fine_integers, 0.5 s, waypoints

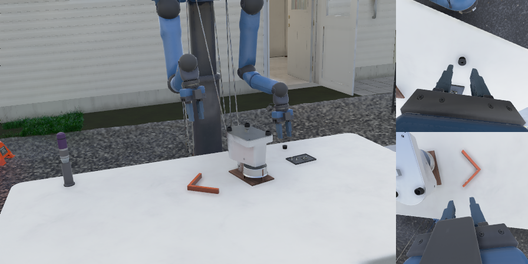R 528 -220 1027, 16 5 -99, 30 -96 0, 36. L 359 262 830, 17 3 -98, -16 99 1, 42. Base. Camera 2085 -599 1480, -92 23 -31, 26 96 -6
52837,-21980,102730,-30671,-4634,-2598,3647,35901,26173,82987,-2308,29592,301,4152,0,0,0

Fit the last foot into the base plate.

52844,-21971,102729,-30689,-4623,-2596,3647,36699,26287,78175,-2304,29589,301,4152,7,0,0
